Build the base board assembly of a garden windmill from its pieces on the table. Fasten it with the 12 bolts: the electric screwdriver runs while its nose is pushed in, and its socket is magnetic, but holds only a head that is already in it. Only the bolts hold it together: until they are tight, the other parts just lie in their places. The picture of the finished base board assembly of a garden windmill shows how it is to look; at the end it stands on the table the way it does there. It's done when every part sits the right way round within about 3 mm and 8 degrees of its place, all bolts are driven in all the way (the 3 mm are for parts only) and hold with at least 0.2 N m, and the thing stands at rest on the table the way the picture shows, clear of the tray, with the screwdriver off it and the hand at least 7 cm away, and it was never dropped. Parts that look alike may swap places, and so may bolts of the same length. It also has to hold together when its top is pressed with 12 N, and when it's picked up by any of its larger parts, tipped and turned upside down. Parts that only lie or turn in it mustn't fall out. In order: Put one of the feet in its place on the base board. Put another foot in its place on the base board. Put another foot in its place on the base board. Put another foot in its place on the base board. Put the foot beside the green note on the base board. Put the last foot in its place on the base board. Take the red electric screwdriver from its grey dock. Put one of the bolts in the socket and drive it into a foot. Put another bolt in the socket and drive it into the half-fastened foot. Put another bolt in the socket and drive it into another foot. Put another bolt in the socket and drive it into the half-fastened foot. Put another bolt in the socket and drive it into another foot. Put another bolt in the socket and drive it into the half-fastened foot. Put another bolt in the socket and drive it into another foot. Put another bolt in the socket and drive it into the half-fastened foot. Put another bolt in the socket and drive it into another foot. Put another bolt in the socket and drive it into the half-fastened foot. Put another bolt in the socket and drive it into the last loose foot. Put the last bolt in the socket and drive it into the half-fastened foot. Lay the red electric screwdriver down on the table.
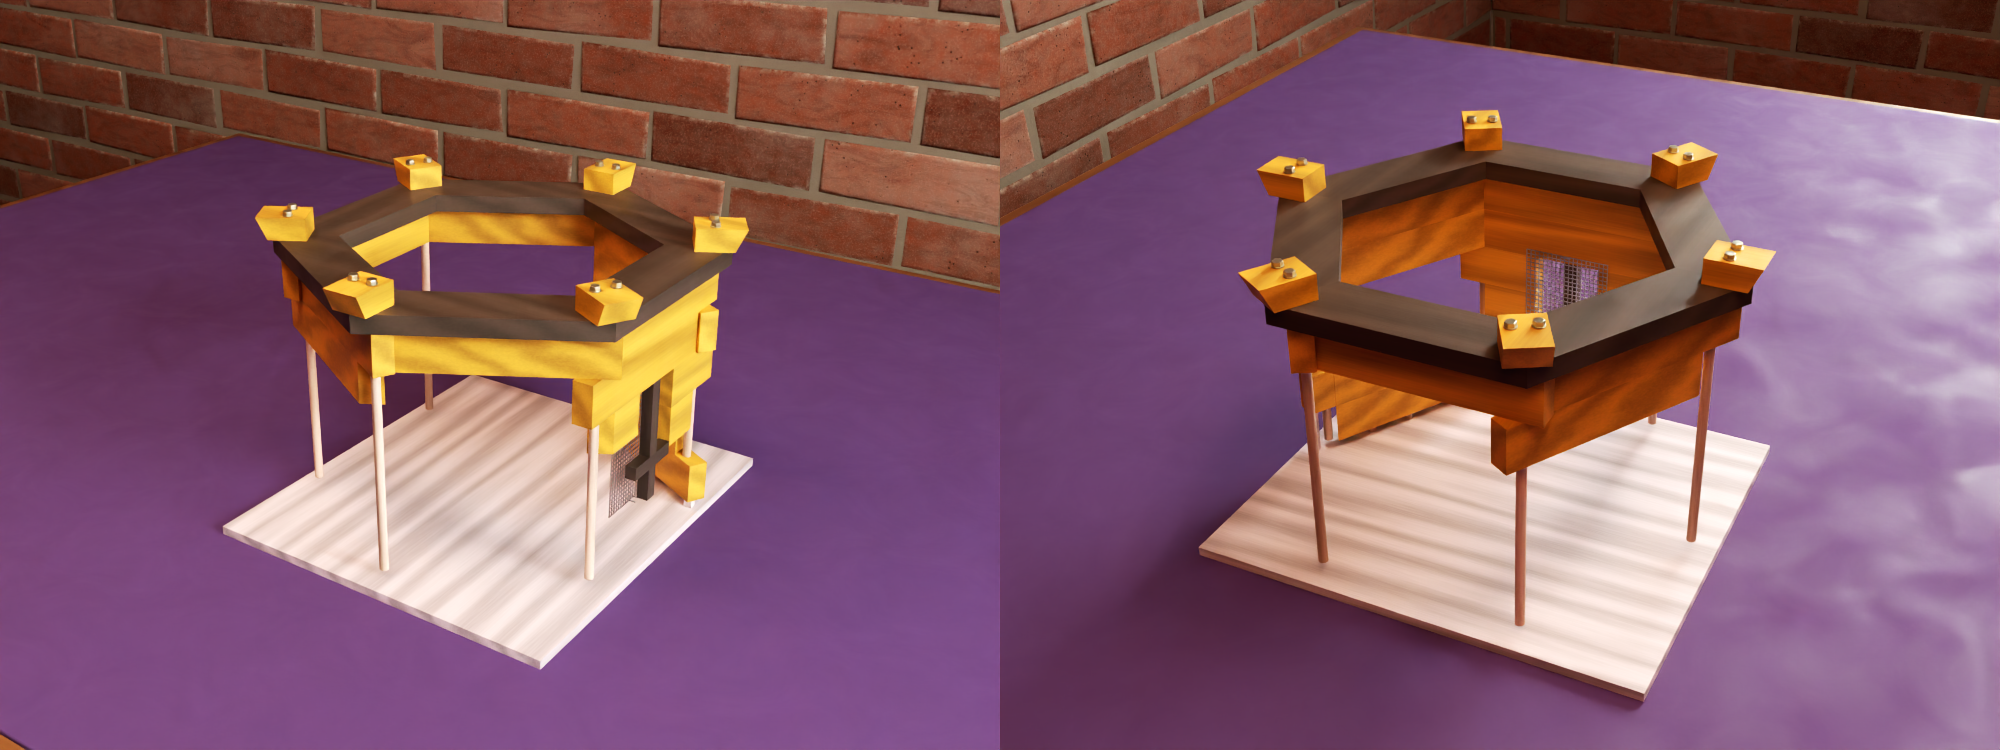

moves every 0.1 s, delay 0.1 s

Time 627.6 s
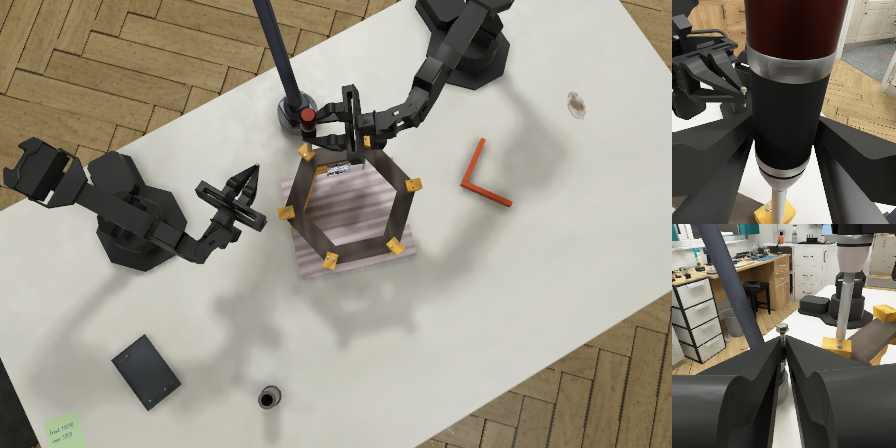C579 R464790331550512586587498450002 L486777344405527488489504599030

hold
L500509500
hold
hold
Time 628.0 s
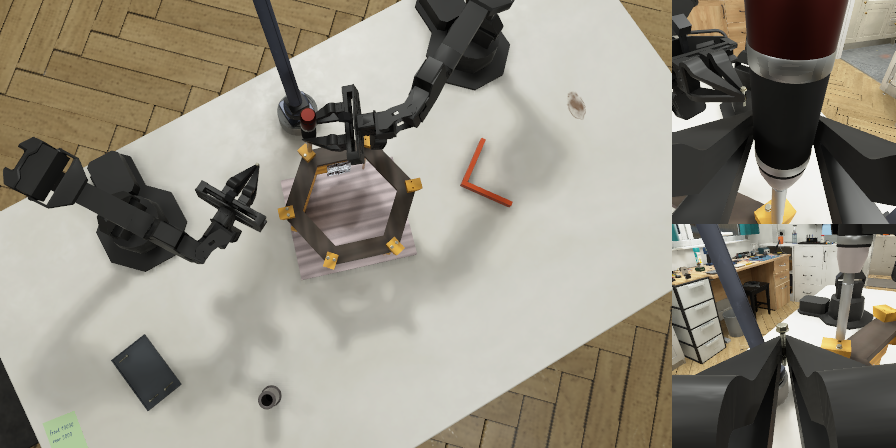C579 R464790331550512586587498450002 L486777344405527488489504599030

L500508500
hold
hold
hold
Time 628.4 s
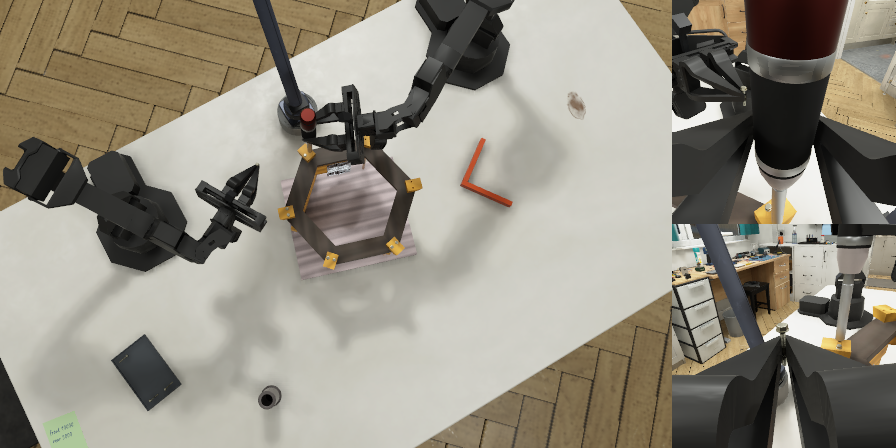C579 R464790331550512586587498450002 L486777344405527488489504599030

L500508499
hold
hold
hold
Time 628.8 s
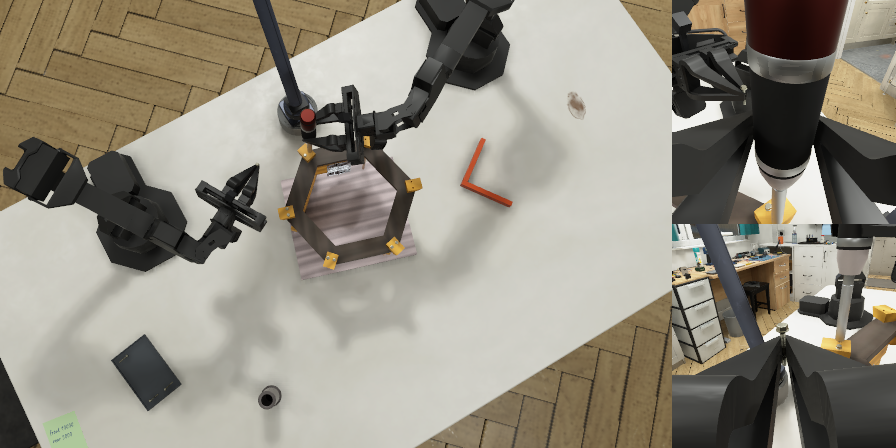C579 R464790331550512586587498450002 L486778344405527488489504599030

L500507500
hold
hold
hold
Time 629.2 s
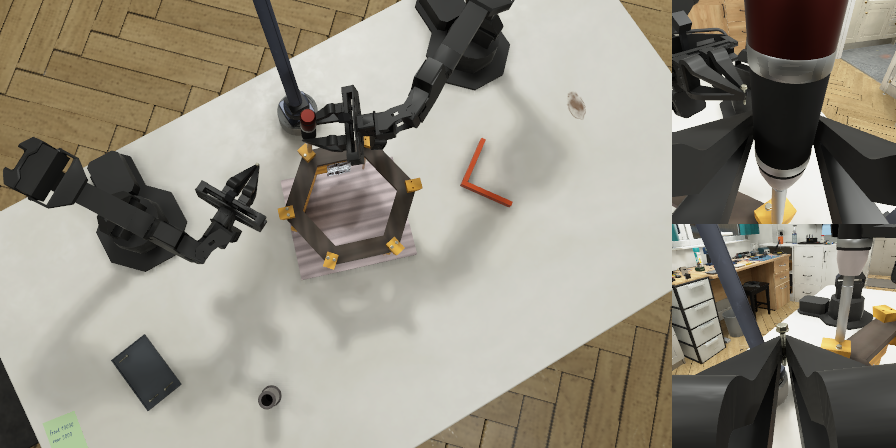C579 R464790331550512586587498450002 L486778344405527488489504599030

hold
L501507500
hold
hold
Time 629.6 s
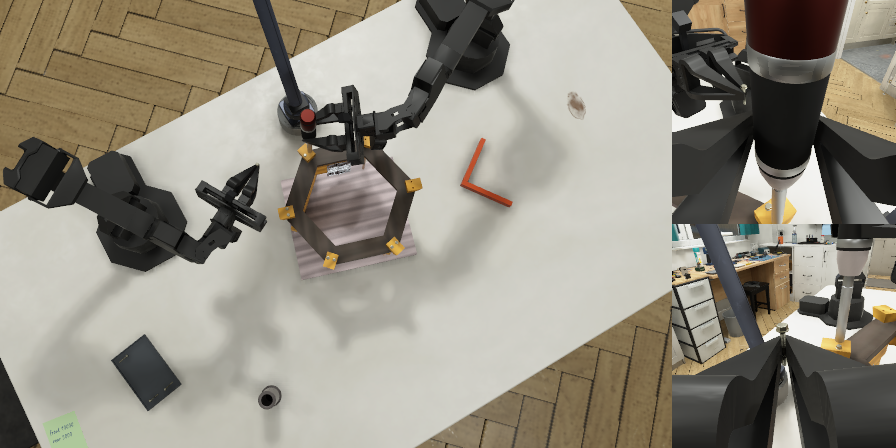C579 R464790331550512586587498450002 L486778344405527488489504599030

hold
hold
hold
L501507500
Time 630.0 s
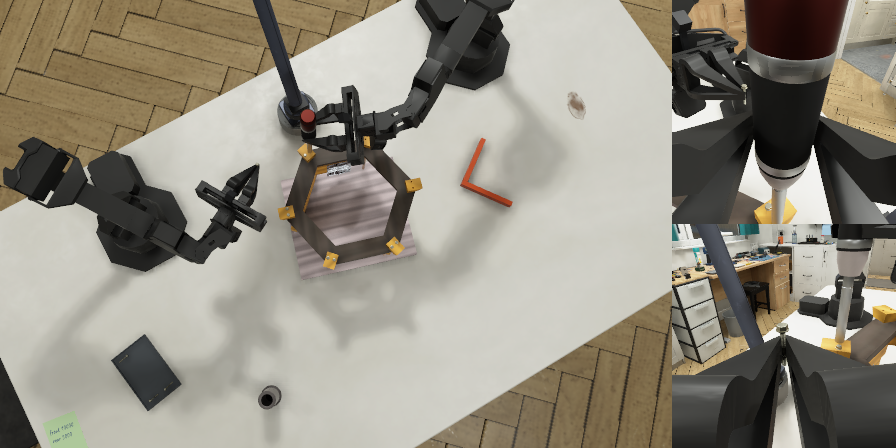C579 R464790331550512586587498450002 L486778344405527488488504599030

hold
hold
hold
L501508499
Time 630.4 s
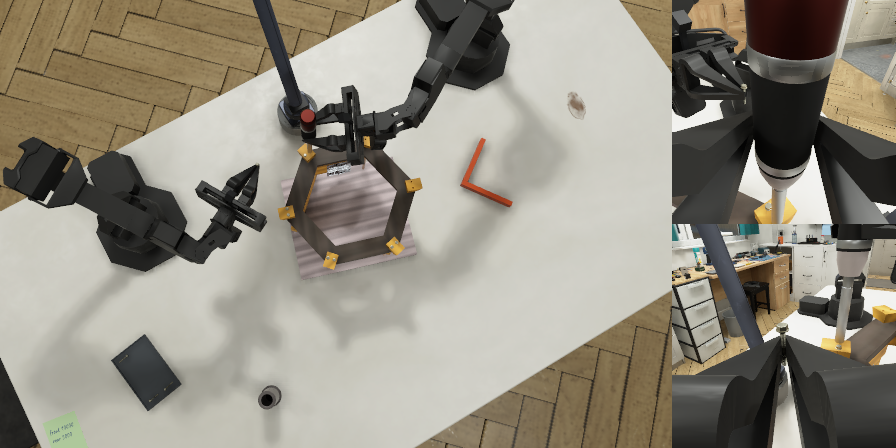C579 R464790331550512586587498450002 L486778344405527488488504599030

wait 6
L501505500
L500489500499499500500
L500472501496497502500
L499467502
L500469504
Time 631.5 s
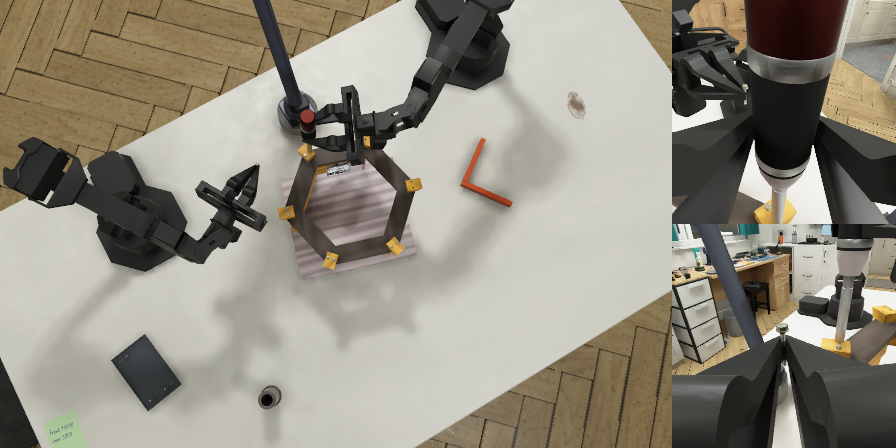C579 R464790331550512586587498450002 L486777343405528487487502599030

L501467506494500504500
L502465506
L503461507
L504457507
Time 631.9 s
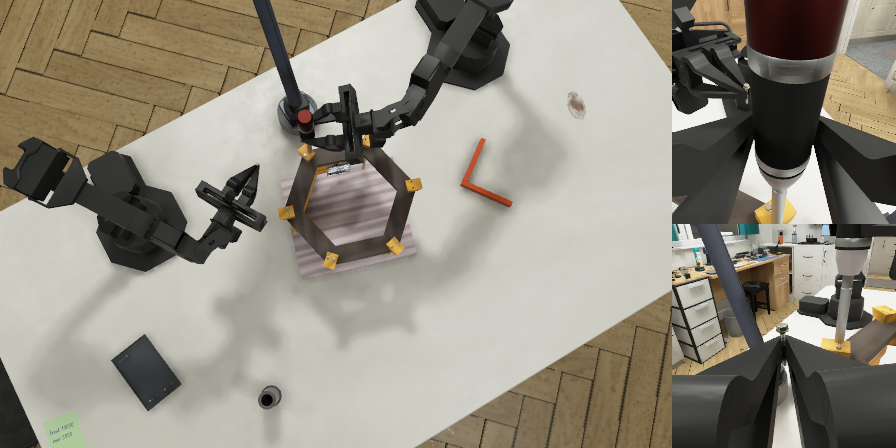C579 R464790331550512586587498450002 L486777343406530486486503599030

L504454508
L503455508
L503457507
L502459507
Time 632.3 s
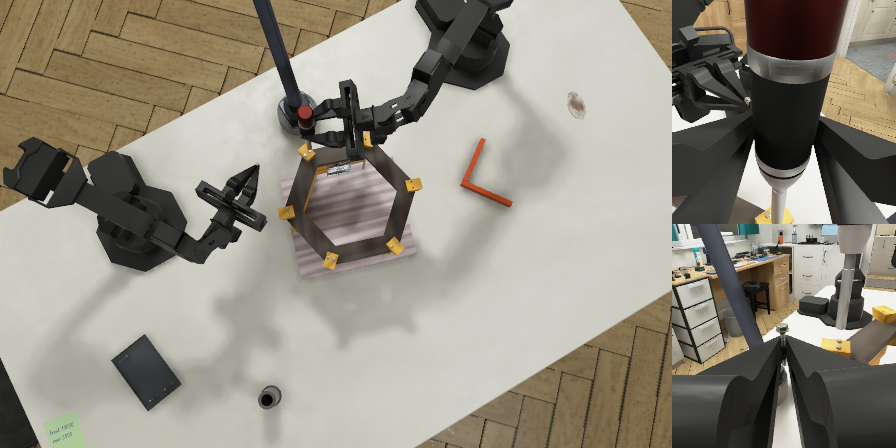C579 R464790331550512586587498450002 L486772344405529486486503599030

hold
L502468508
hold
hold
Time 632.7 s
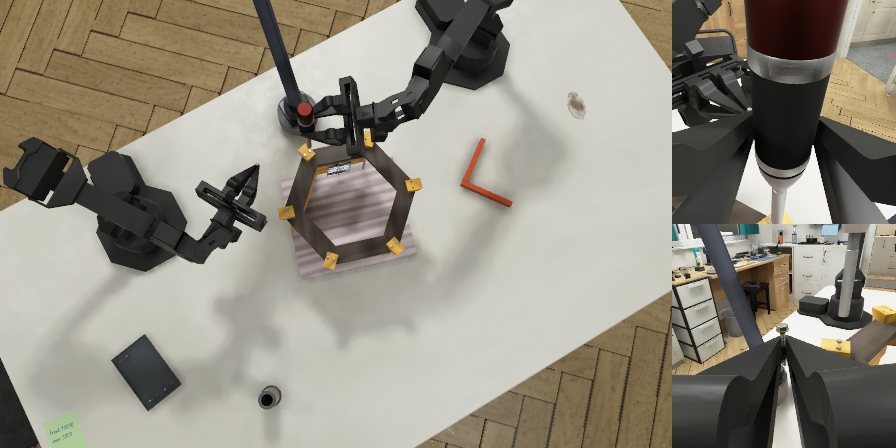C579 R464790331550512586587498450002 L486768344405529486486503599030

hold
hold
hold
hold
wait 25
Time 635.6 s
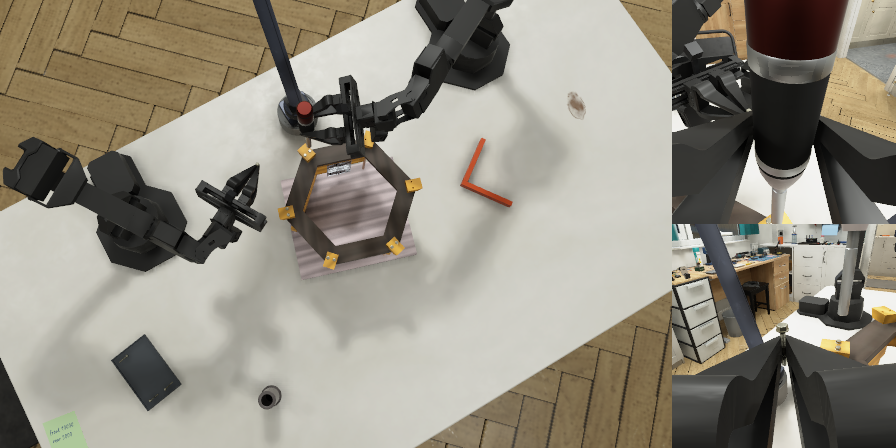C579 R464790331550512586586498450002 L486768344405529486486504599030

L502474507
R502492503500507497500 L499473503497500504500
R503493505500515497500 L494470497498500502500
R501495506500523498500 L486465489498498501500
R499497504501526499500 L477465481499496500500
R499499500502523499500 L471464476498494501500
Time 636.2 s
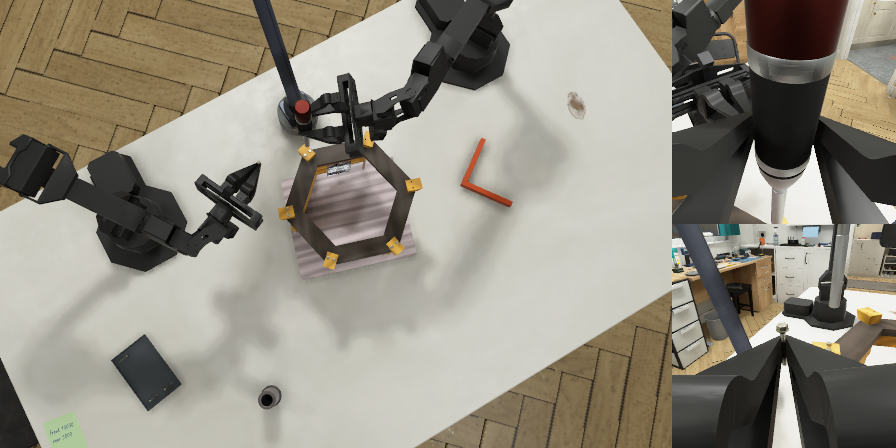C579 R465789332561512579579496439002 L484764342405529485485503599030

R499500497502518499500 L467462474497493502500
R499499497502512499500 L466462473496491503500
L466463475496490504500
L467467481496489505500
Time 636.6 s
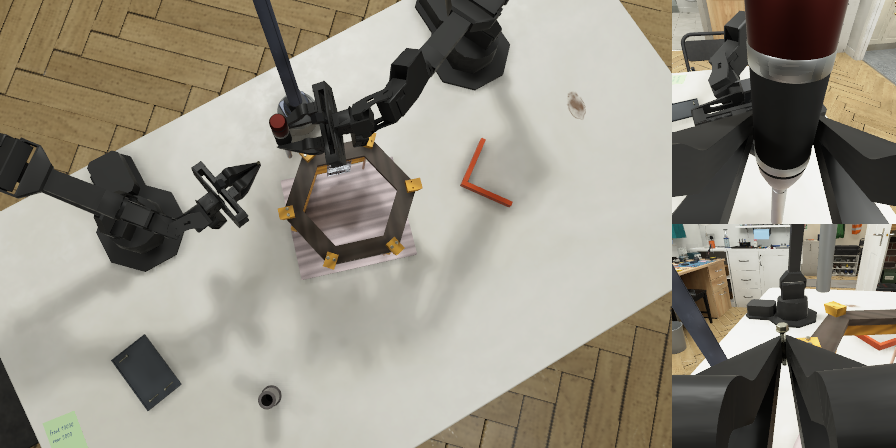C579 R465790331576511564564497424002 L474757333407531478478502597030

L469472489496489506500
L479474500495492507500
L491472511494496507500
L500474513
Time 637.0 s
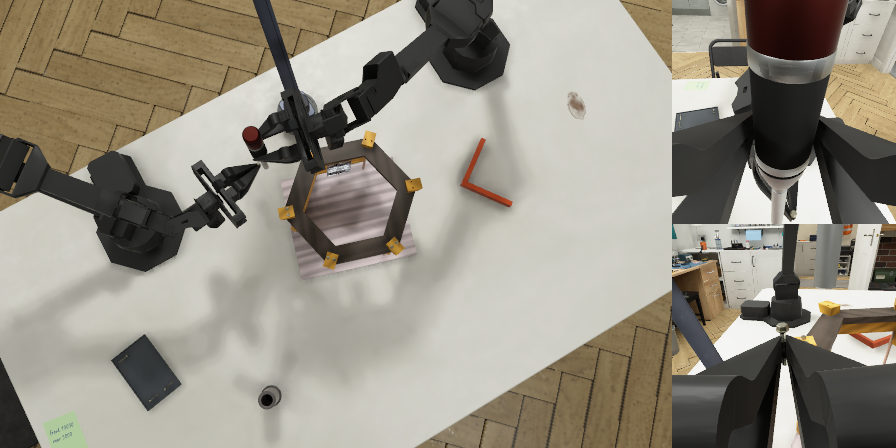C579 R465790331578511562563497422002 L464753328410528467466501594030

L505477512
R499496501 L508472511496499505500
L508469512
L507469513
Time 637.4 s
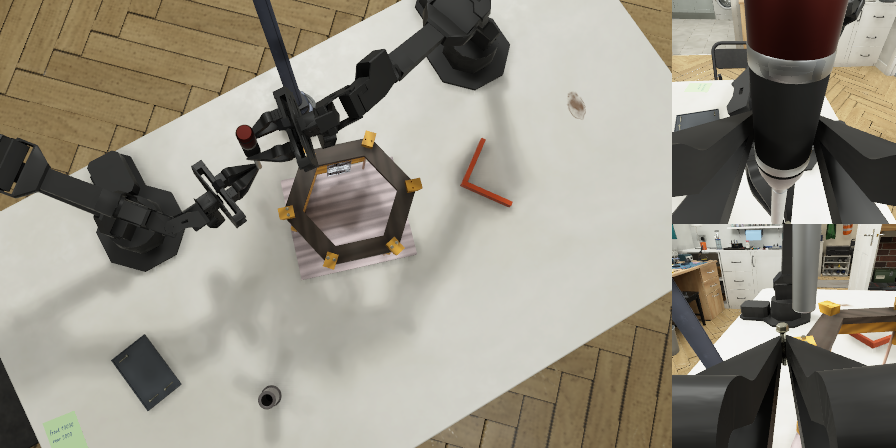C579 R465790331578511562563497422002 L462755329410527466465502594030

L506470513
hold
hold
hold
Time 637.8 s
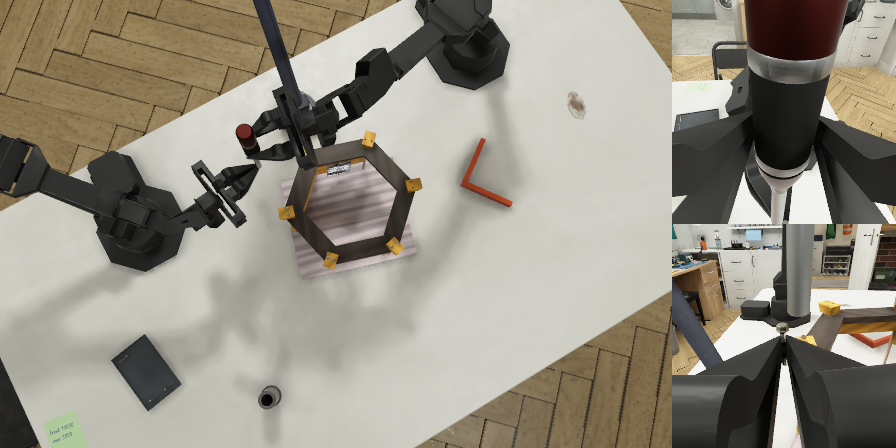C579 R465790331578511562562497422002 L461756329410527466465502594030

hold
R499496501
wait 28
L507469511
L507470512
L506471512
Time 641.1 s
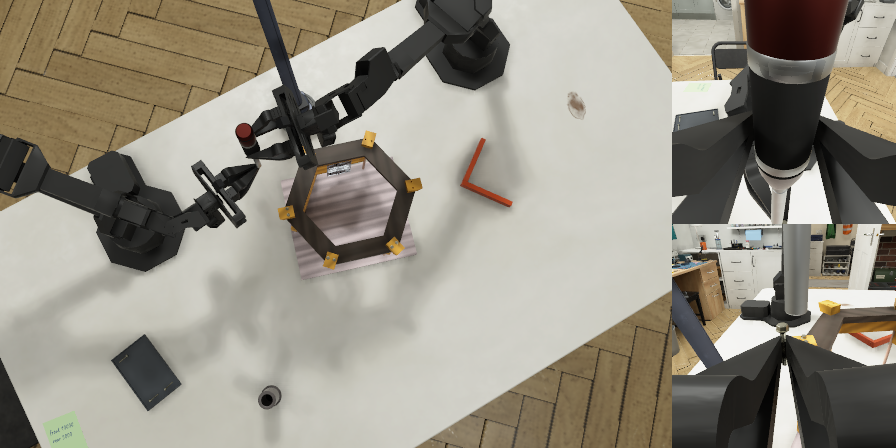C579 R465790331578511562562498422002 L461756330410527466465502594030

L506470513
L506470513
L506470513
L507471512
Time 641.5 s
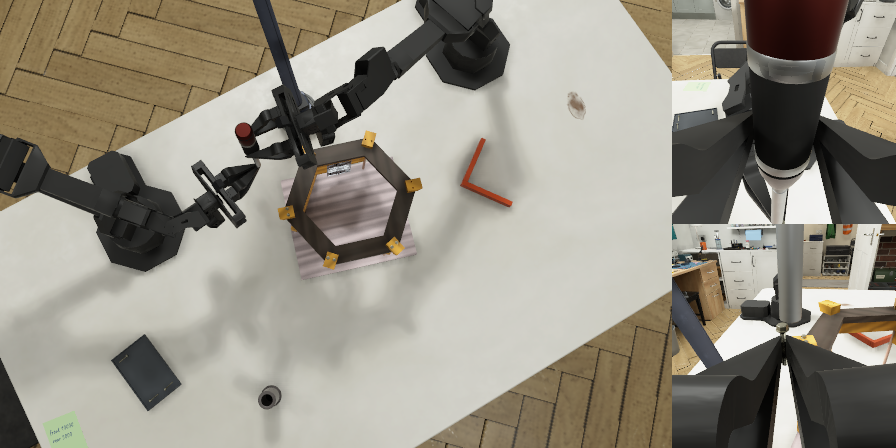C579 R465790331578511562562498422002 L461757330410527466465502594030

L507473511
L507473510
L507473509
hold
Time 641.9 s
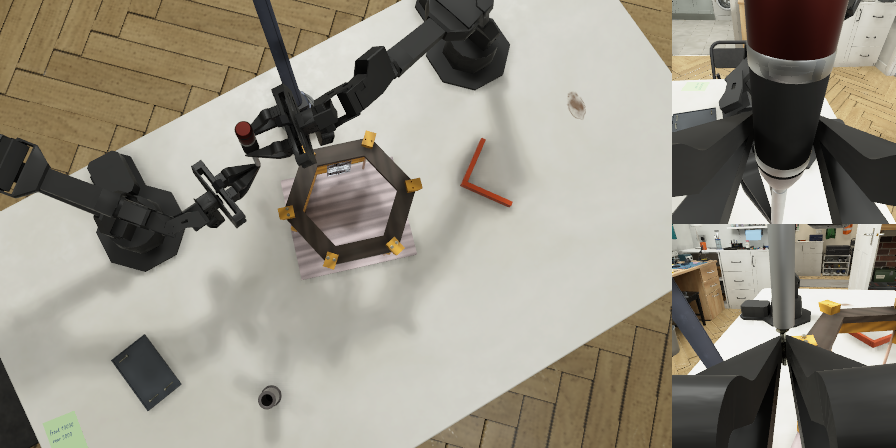C579 R465790331578511562562498422002 L461758331410527466465502594030

L506473510
hold
L505473510
L505473511
L504473511
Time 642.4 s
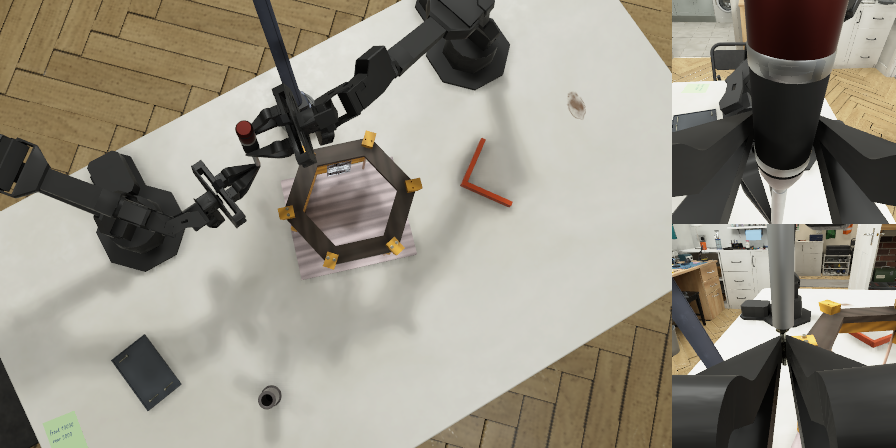C579 R465790331578511562562498422002 L461758331410526465465502594030

hold
L505473511
hold
L506474511
L506475511
L506476510
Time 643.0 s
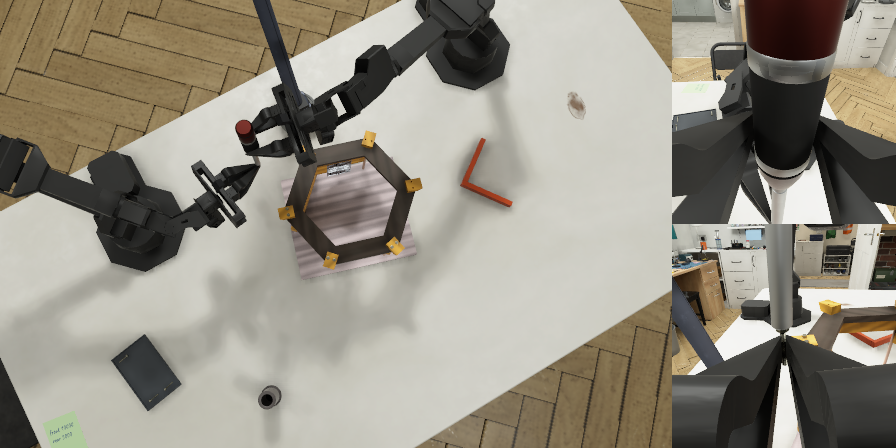C579 R465790331578511562563498422002 L461758332410526465465503593030

hold
L506475510
hold
hold
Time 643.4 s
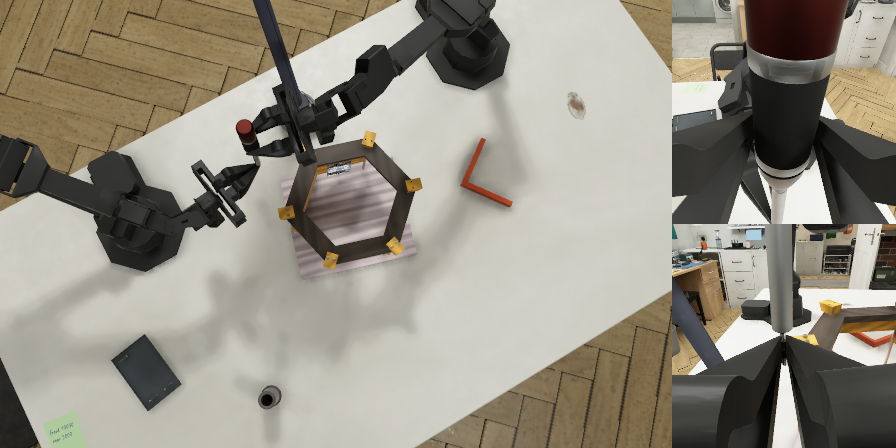C579 R464790331578511562563498422002 L461758332410526465465503594030

L505475509
hold
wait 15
R500495500500500499514 L506473509497500504500
L507470509496500505500
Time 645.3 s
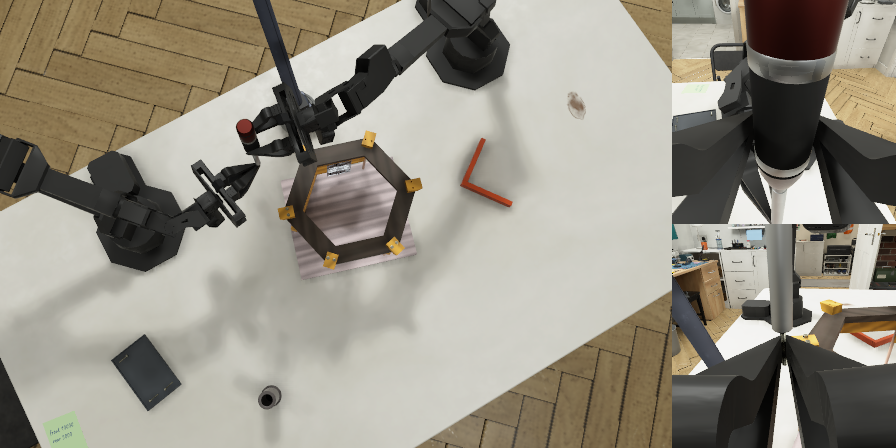C579 R464790332577511562563498422004 L461758332410526465465503594030

R500495500501500499500 L508468510
L508467509
R498494499
R494493496500500498500
R491493494 L508467509
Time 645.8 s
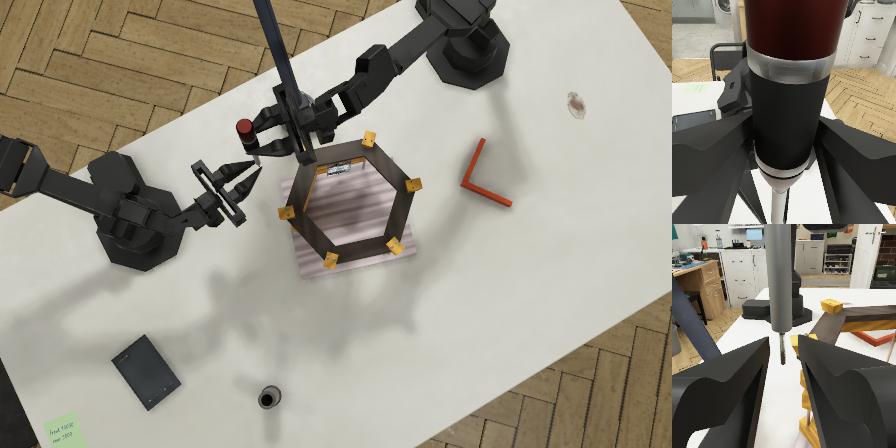C579 R464790332577511562563498422016 L461759332410526465465503594030

R490494493
R490496492499500498495
R489498488496500498500
R491501479487499495496
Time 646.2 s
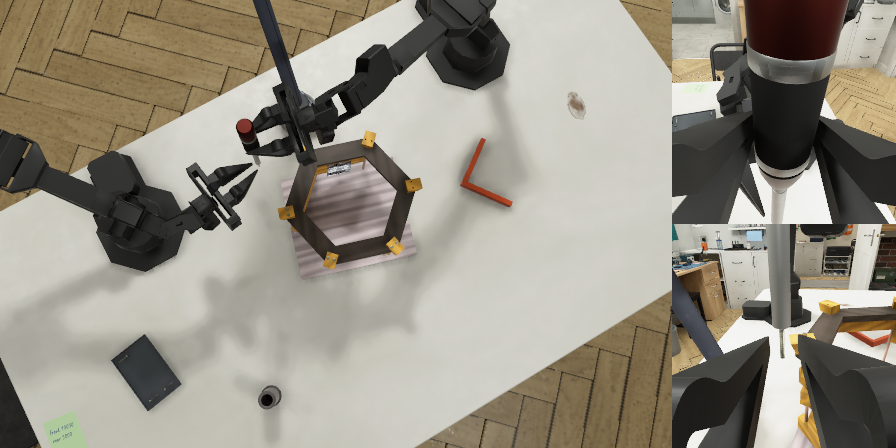C579 R462789330578511562563497422013 L461759332410526465465503594030

R496506468474499491500
R501511460462497487505
R504517454455495486500
R504522452453493488500
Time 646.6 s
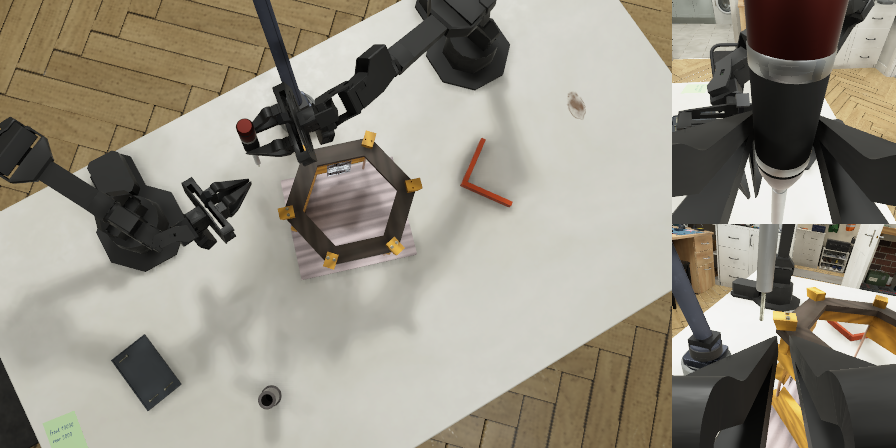C579 R460792321578520560563475426010 L461759332410526465465503594030

R503525450452491489500
R503526448452488491500
R502527446452485492500
R499527444453483494500
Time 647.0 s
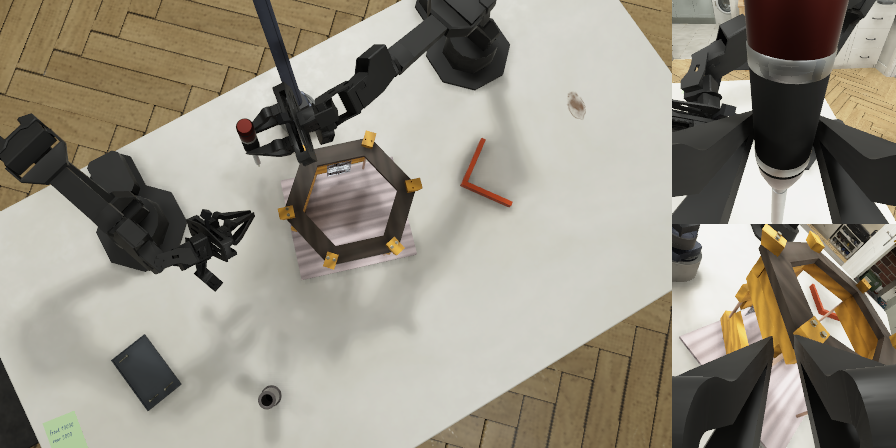C579 R460802306576540551563434458012 L461759332410526465465503594030

R496525441454481495500
R493524440455479496500 L511462507
R490524440455476498500 L517452504496499505500
R486525440457474499500 L530448498496498504500
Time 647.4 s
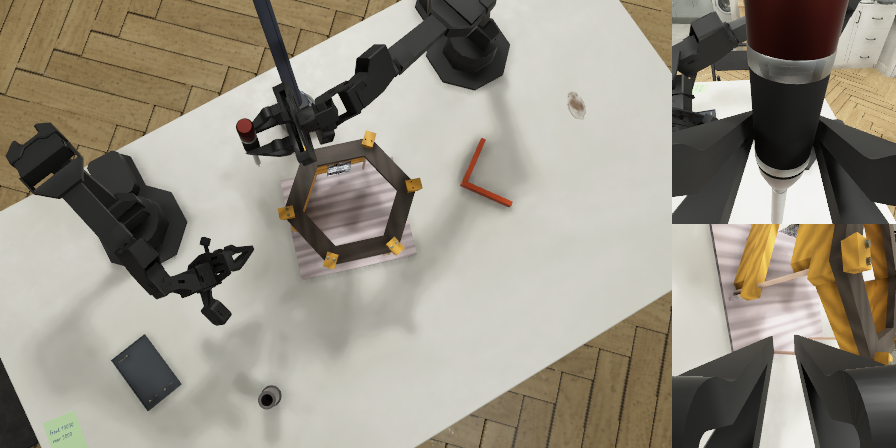C579 R459811289569560541561422511012 L461759332410526465465503594030

R481525438458472501500 L547452490496496503500
R476525437461470503500 L563461484496494502500
R471524437462468504500 L574467481496492502500
R468523437465466506500 L578475484497492502500
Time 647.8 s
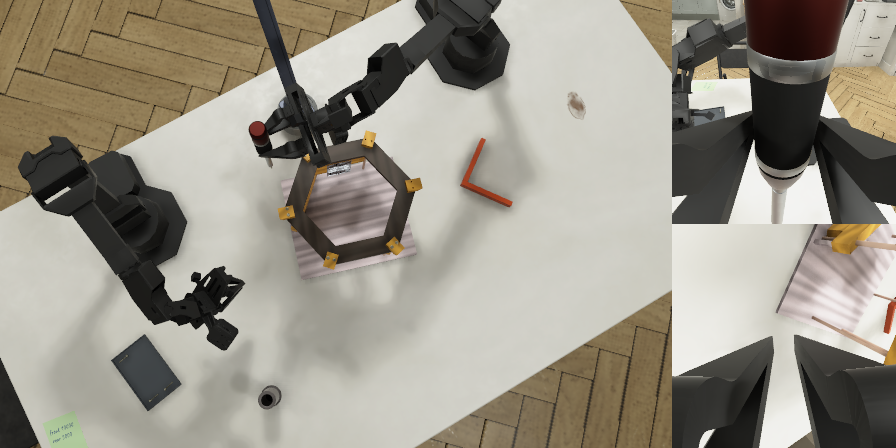C579 R453821271557577529548440564012 L470754329411527463463503593030

R464522436467464507500 L577481489498492502500
R462522435469463509500 L575483495498493502500
R461523437472462510500 L574484499498493503500
R459523439475461511500 L573486502497493503500
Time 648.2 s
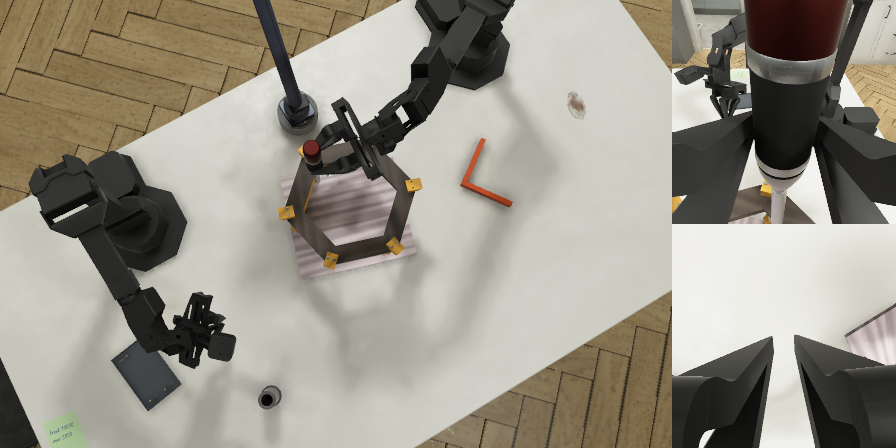C579 R441830252541589518517473595012 L493754321415530455455504589030

R455521441478461512500 L572489505497492503500
R452519443480461512500 L570492510497492503500
R451518447483461513500 L567496516497492504500
R454517453486464512500 L561499520497492504500
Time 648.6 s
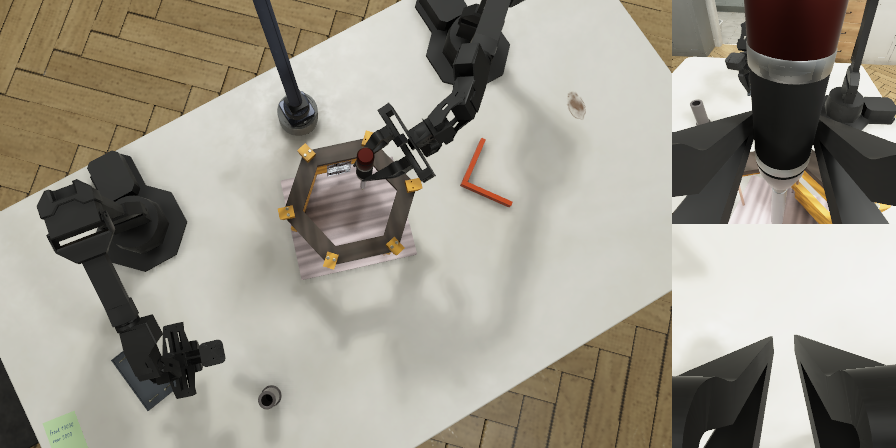C579 R427839235522597510473496596012 L516757319420530449447504585030

R459515459489468512500 L553503521497493504500
R466513466491475509500 L541504519497494503500
R474511474493482507500 L529504517
R482509483495488505500 L518501514497498503500
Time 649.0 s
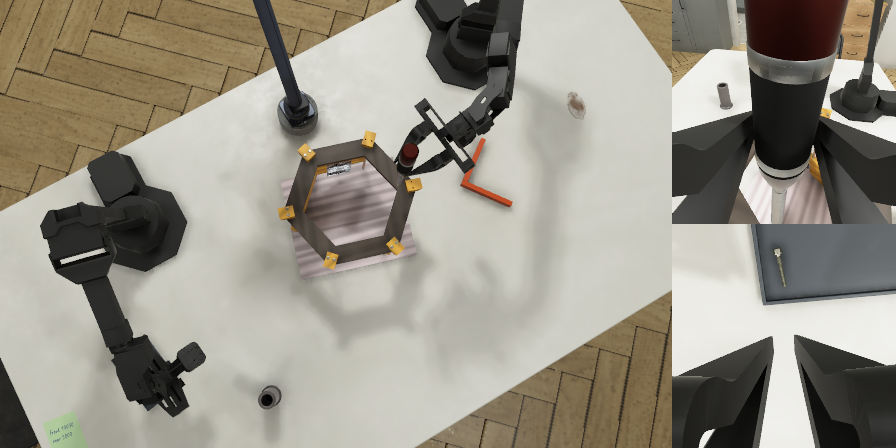C579 R413845223506600504438501579012 L534763322424529442440504580030

R488509491497493503500 L511498512
R492508495499496502500 L507495509
R494507498 L506492508
R495506499 L505490507
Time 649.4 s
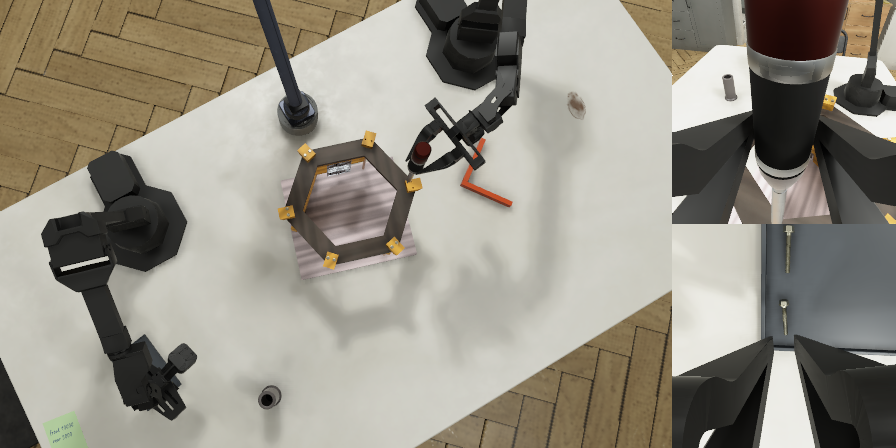C579 R408849220502600502430500571012 L539768324425529441439503579030

R497505499 L504489507
R498503499 L503488507
hold
hold
